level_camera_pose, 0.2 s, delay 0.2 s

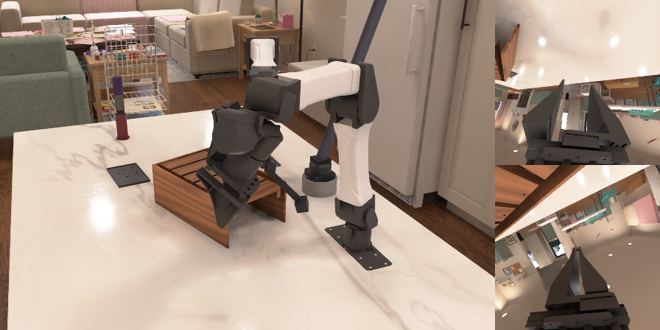R -83 473 1131, -83 34 -45, 39 -22 -89, 6. L -38 486 883, -56 81 19, -33 -1 -95, 45. Camera 1443, 0 40 92, 100 0 0
R479618533417534455539478411006 L491621471444581519467499405045

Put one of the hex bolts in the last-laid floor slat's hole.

R489626531417527450544477413001 L491622471444581519467499405045
